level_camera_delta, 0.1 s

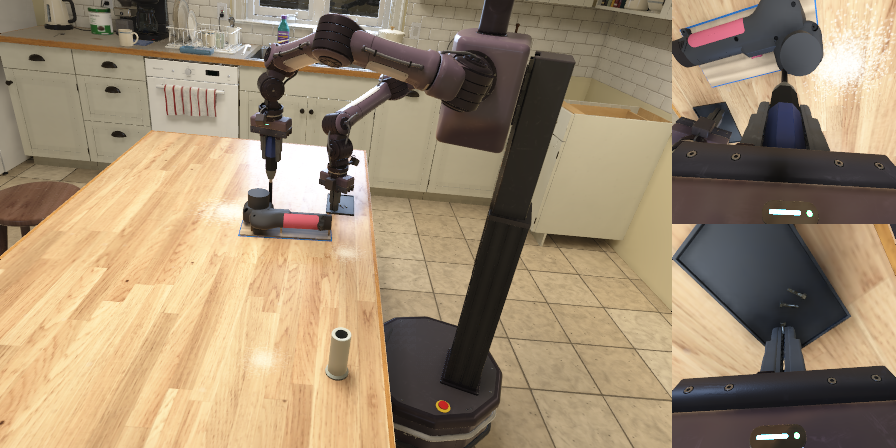R 58 710 1406, 0 100 0, 81 0 -59, 2. L -146 511 1313, 2 100 8, -96 0 29, 32. Base. Camera 725, 4 48 87, 100 -9 0

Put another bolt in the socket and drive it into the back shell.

R501501500500500500498 L501507500500500500468 B500500500
